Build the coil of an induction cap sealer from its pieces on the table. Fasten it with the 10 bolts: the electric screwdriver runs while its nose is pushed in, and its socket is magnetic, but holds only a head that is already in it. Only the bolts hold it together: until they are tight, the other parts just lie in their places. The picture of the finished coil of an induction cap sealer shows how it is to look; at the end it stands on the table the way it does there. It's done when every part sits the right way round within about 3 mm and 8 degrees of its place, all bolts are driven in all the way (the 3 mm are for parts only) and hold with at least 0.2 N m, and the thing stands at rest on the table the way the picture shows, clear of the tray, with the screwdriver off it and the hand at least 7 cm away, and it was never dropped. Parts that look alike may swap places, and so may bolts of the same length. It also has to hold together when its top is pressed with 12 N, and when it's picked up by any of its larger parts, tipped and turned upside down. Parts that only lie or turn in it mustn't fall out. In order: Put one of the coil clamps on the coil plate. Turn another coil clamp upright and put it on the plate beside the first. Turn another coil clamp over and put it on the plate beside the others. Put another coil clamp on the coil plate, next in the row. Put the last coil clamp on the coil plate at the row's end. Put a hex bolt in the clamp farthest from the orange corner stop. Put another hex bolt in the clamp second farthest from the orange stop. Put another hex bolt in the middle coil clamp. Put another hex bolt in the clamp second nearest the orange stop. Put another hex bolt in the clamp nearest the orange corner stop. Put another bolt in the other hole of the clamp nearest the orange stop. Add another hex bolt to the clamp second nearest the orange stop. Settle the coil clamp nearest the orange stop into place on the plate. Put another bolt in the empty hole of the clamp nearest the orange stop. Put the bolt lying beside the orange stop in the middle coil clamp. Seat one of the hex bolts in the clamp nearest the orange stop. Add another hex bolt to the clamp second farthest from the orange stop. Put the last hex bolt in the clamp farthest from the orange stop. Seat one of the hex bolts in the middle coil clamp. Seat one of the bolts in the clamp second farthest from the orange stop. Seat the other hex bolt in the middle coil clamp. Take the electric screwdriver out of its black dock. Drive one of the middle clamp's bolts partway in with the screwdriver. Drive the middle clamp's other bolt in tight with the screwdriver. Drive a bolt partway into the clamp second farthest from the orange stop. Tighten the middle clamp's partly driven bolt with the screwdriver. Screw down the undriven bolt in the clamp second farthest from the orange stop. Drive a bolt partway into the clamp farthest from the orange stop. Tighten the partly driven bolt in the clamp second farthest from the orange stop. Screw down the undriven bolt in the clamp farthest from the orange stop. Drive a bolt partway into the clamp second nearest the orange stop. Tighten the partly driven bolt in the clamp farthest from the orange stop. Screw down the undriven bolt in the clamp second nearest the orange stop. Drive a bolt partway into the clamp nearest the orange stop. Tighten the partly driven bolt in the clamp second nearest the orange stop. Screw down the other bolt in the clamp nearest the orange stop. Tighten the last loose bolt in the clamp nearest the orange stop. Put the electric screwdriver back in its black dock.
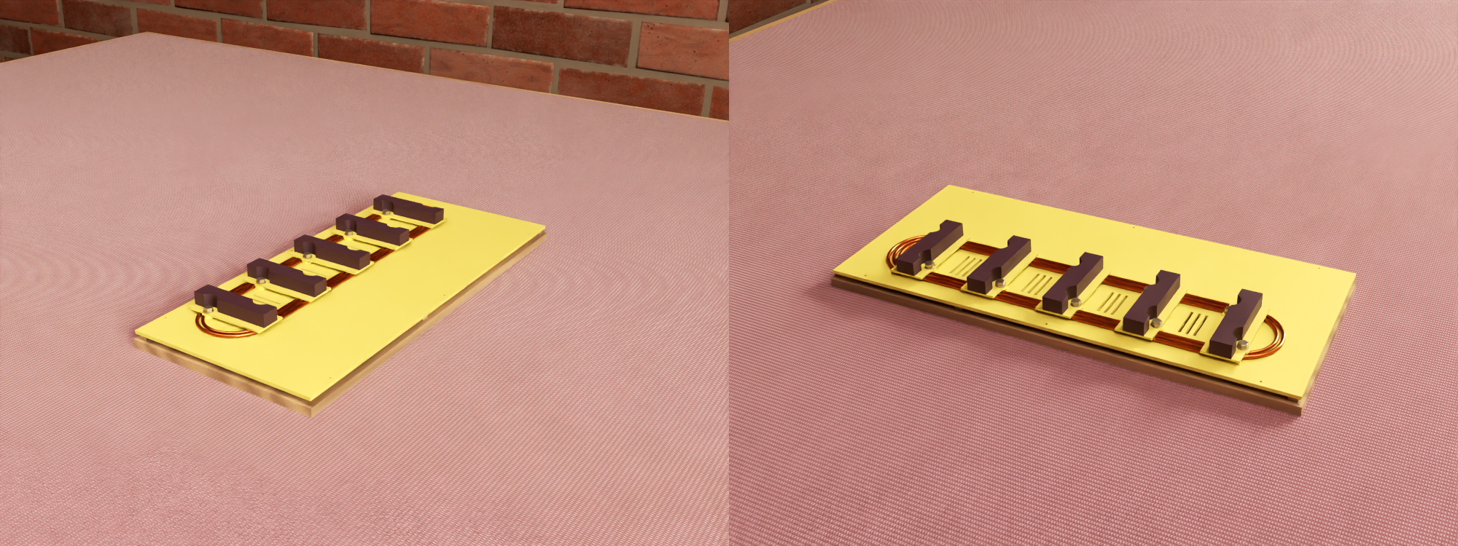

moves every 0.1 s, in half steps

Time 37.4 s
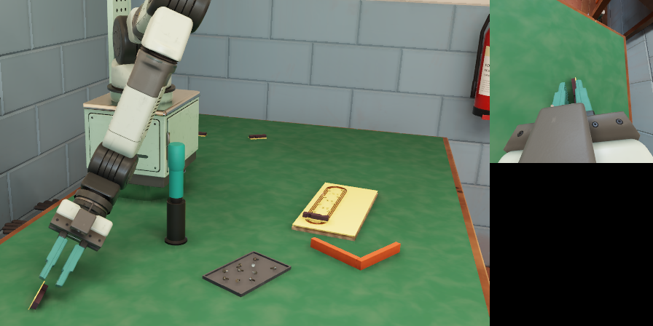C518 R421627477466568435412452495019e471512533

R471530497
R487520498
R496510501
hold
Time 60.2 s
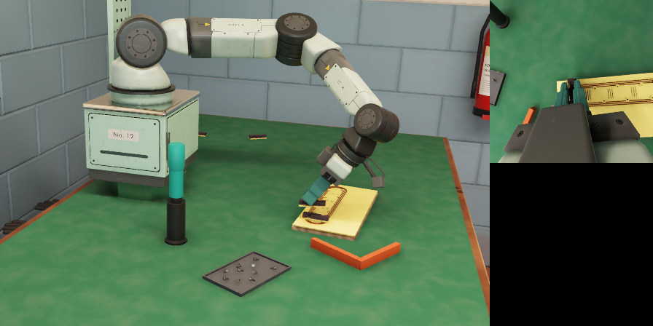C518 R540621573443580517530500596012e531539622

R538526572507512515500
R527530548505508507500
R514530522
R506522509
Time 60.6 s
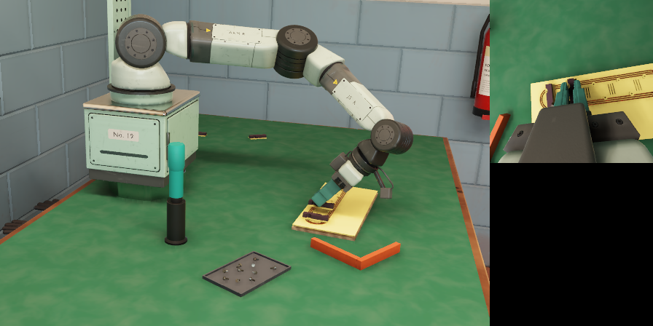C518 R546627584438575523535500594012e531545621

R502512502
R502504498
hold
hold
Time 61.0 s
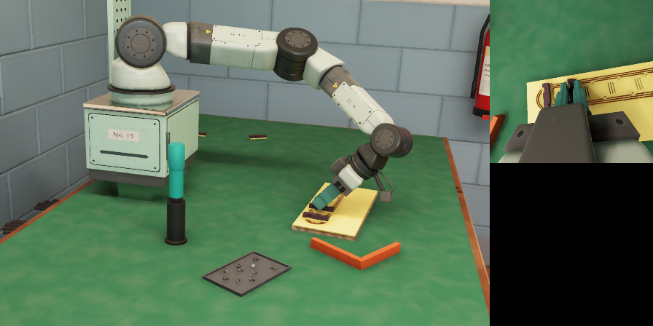C518 R547629584439575524535499594012e531546620

R500500500
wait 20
R500502500
R502504500
R502502500500498500500
hold
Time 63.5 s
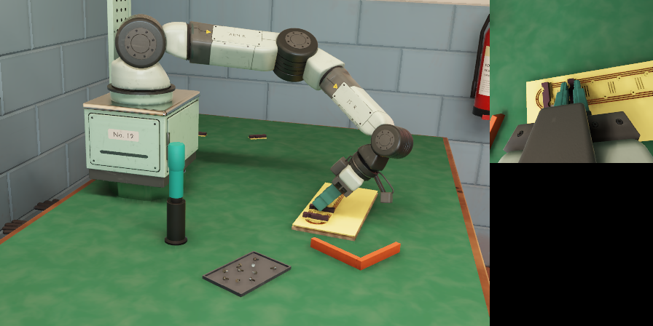C518 R547629584439575523535499594012e531547620

R500500500
hold
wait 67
R500500500500500500514
R500500500500500500509
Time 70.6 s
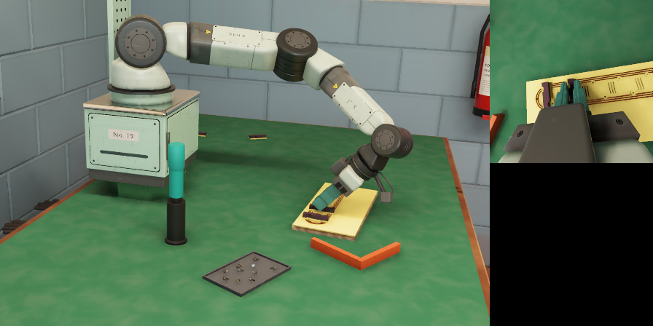C518 R547629584439575523534499594012e531547620

hold
hold
R500498500
R500490500
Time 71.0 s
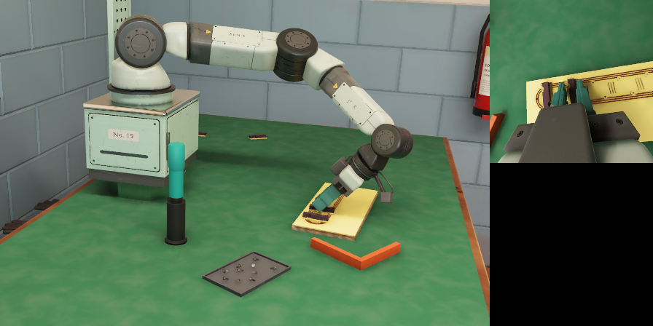C518 R547629584439575523534499594021e531547620

R497482507
R493482530500498500500
R486486557499494496500
R480492577497486493500
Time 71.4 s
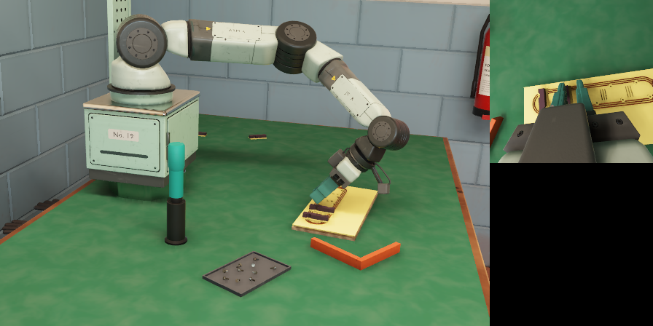C518 R545626590439576522533499595021e530542628

R478496590495476487505
R478498590496466480500
R480496589496460476504
R478496592497458474500e435454622
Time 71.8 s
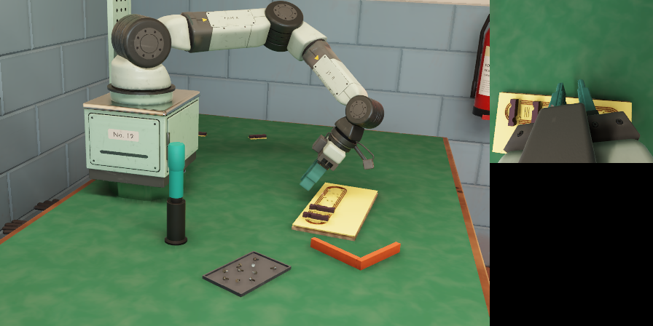C518 R541625610447585506510499600026e522531653

R478496592499456474500
R476496592501454473500
R474496590505454473505
R473494593507452474500
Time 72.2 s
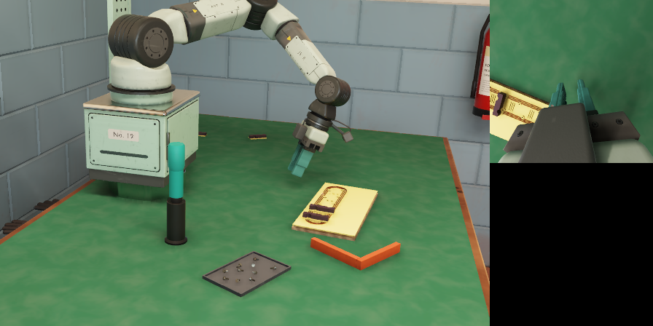C518 R535624630466594492476499597025e505520675

R469494595509452474507e412444561
R464494592511454473500
R459496587514454475503
R455496588518452476500e432440515
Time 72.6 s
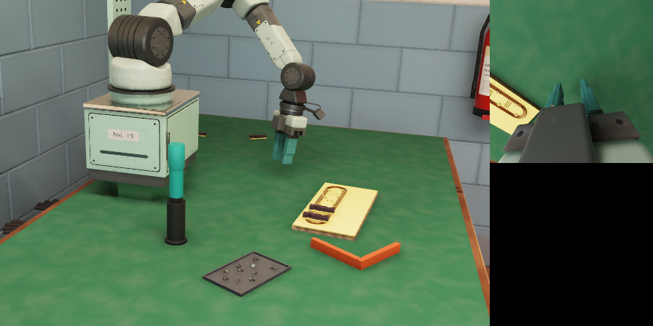C518 R528623650489599492442500582035e486507686

R451496586521452480500
R449496585521452482500
R448498581523452481500e460458495
R440500582525450483500
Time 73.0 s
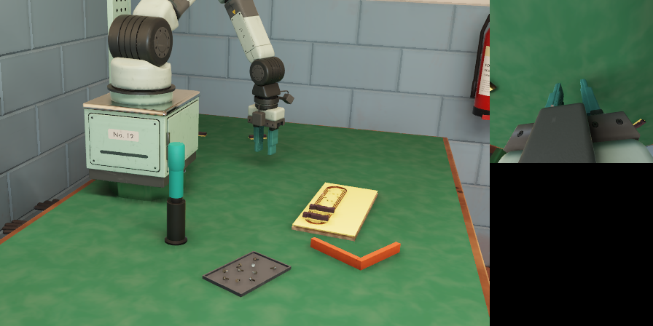C518 R518623666503600504420500560035e475496686

R433502580526450485506e447496522
R431500576528450489500
R432498570529450493500
R427496568529450495500e456520525
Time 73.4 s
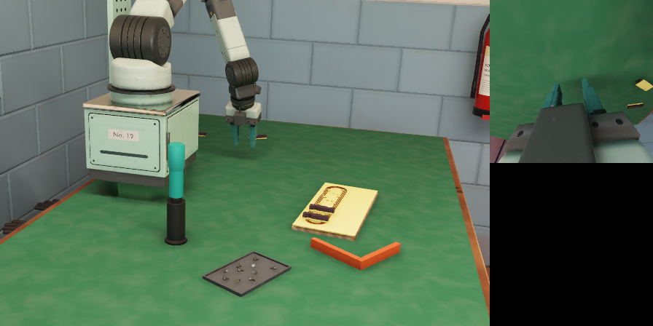C518 R502623685506595529402500521041e464496690

R427498567530452496497
R423498567531450500500
R422496563531450504500
R426498561530452507500e495528515
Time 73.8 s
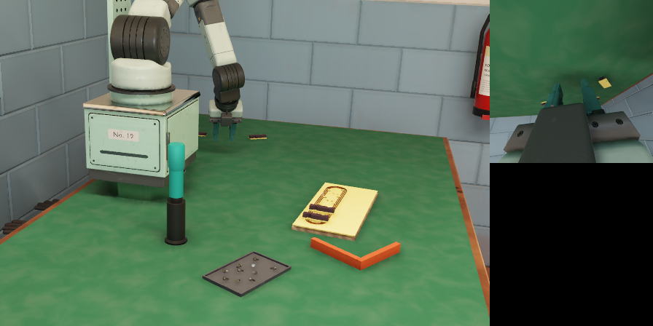C518 R485622699492586550401500484038e458500694

R425504559528452509500
R422508561526454509500
R424514559522462510500e491534516
R429524558516472509500
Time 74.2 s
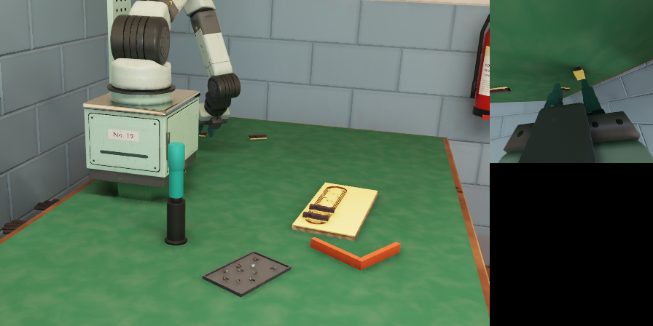C518 R468624713469574559412500453038e456507698

R442534551509482506500
R465538531505490503500e489542516
R486536511502496502500
R494524501
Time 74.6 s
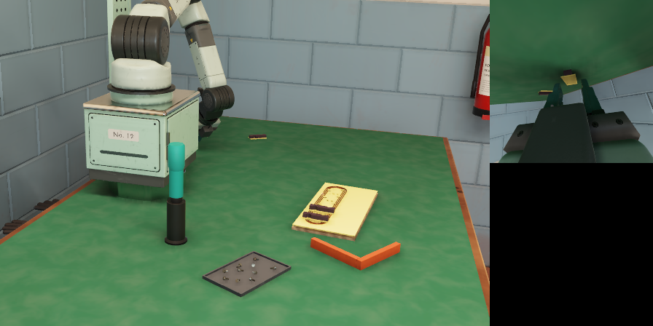C518 R460632720461571559417500444038e454515701

R500512500
R502506500
hold
hold
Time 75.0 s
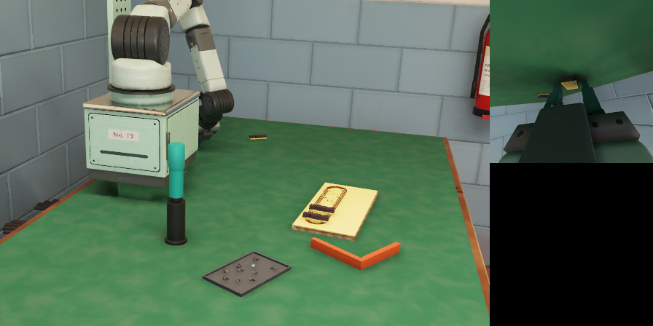C518 R460633720461571559417500445038e454517702

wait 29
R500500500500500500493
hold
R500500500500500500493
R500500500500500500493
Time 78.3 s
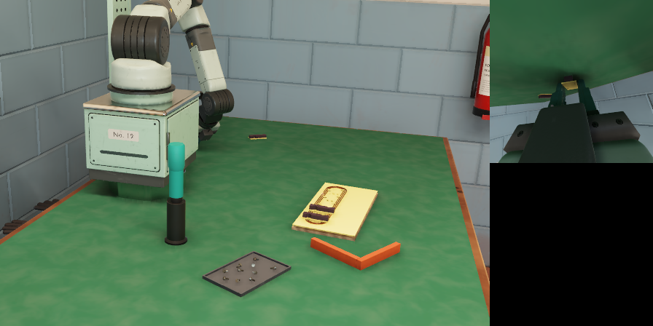C518 R460633720461571559417500445028e454517702

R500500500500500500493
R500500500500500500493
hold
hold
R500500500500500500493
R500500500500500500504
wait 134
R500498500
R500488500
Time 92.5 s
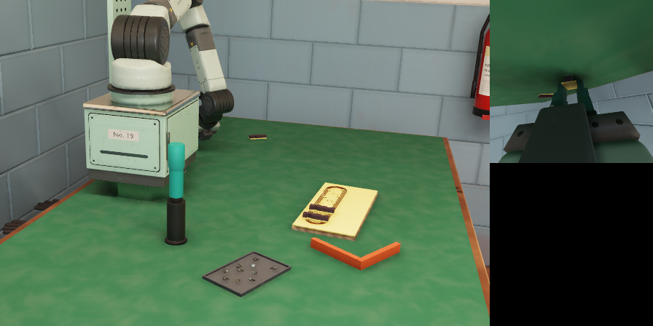C518 R460633720461571559417500445023e454517702

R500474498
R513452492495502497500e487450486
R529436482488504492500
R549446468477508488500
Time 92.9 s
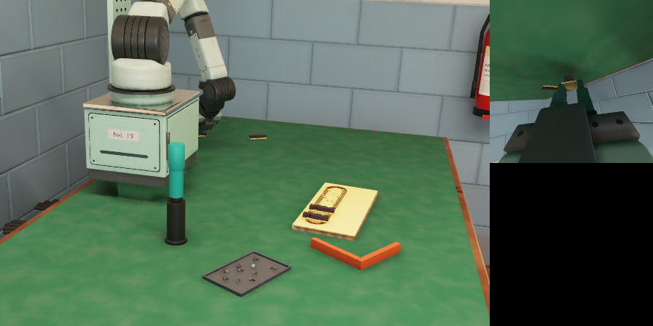C518 R463624718464574557416500446023e452506698

R569464457468512482500e480434471
R580482450461514477500
R582494450459516477500
R586502447457516477500e485488495
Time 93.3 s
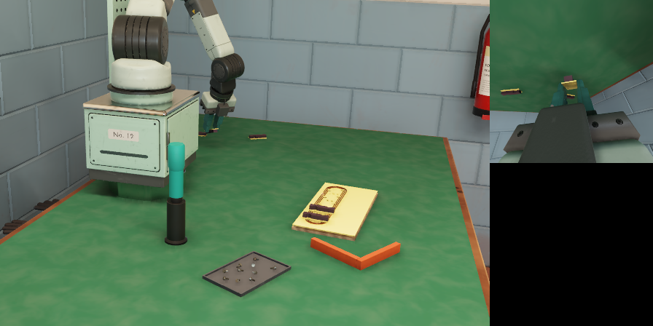C518 R479618708481591537411500455023e449495693

R585506445456516480500
R585508443454516480500e484522513
R583506446454516480500
R583506446454516482500e477560531
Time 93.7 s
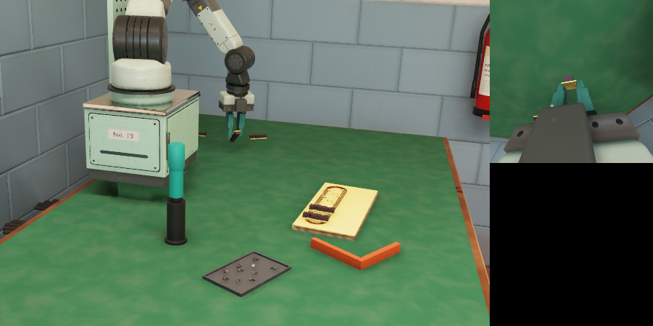C518 R497619696498600506406500466023e446499696

R583506444454516484500
R583504442453516486500
R580502440453516488500e504600532
R580502438453516488500
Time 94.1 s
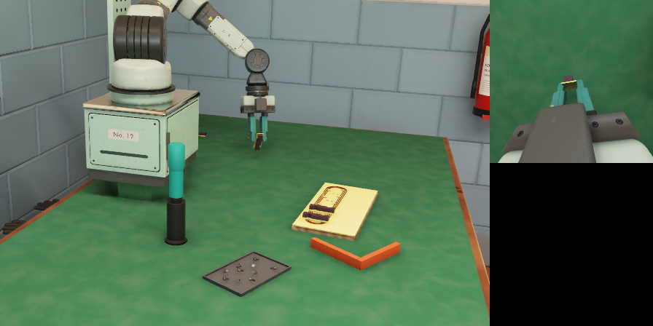C518 R516620683506595471402499478023e445517703

R578504439453514490500
R580508440454514492500
R581512442456514492500e560612497
R579522443462512495500
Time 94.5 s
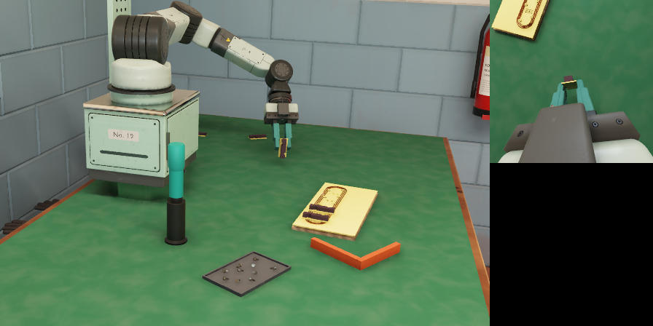C518 R533622669506579439401500490023e456541705

R568530451473508497500
R546534465484506499500
R520532486494502499500
R507526495
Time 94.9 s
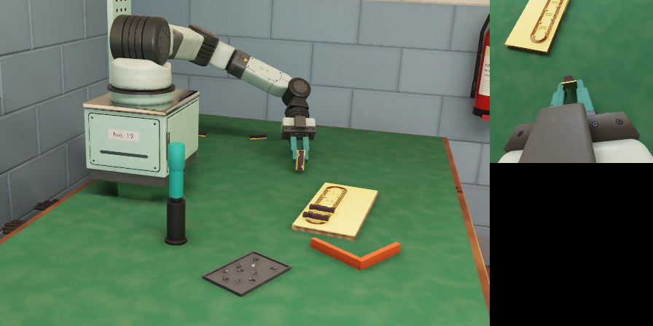C518 R544628662504569428400500495023e467554701

R502514500
R500506500
hold
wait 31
R500504500502500500515
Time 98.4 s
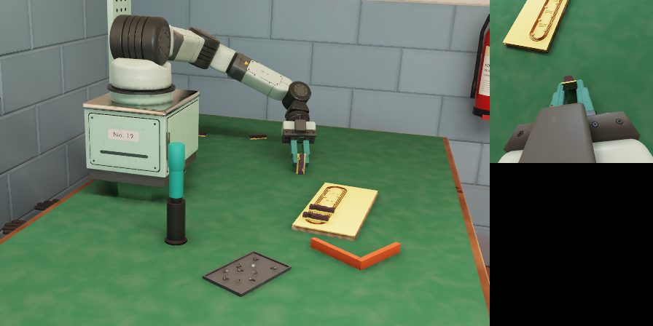C518 R544630662504569428400500494023e467555701

hold
hold
hold
hold
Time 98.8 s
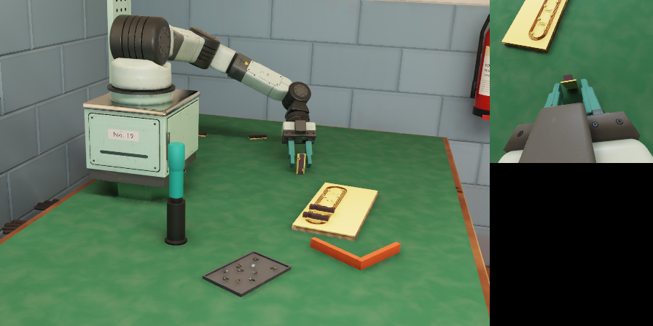C518 R544630662504570429400500494038e467555701

R500498500504500499500
R500498500508500501500
R500498500519500503500
R500496498529500503500
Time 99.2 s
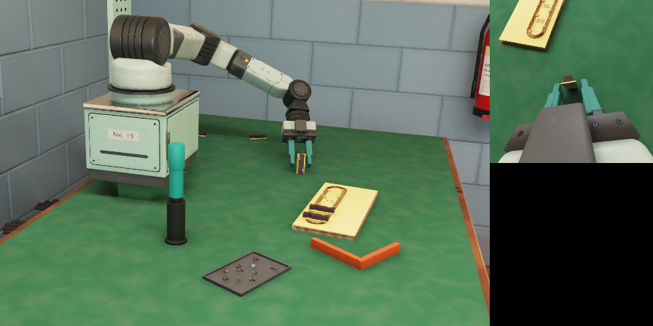C518 R544630662504575434400500494038e468551701

R500494498535500502500e512438500
R500496498537500501500
R500496498537500503500
R501496496539500503500
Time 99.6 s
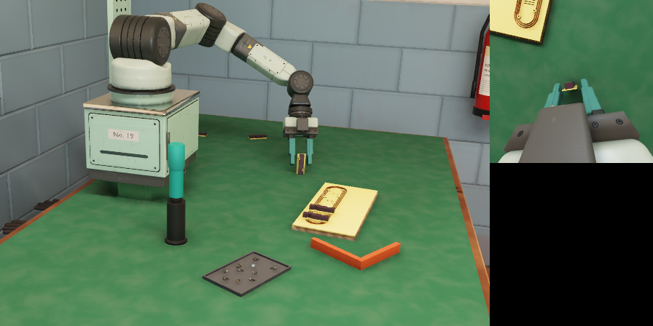C518 R544629661502590457400500494038e473536700

R501498496537500501500
R499498496537500501500
R500498498539500503500
R501498496539500503500
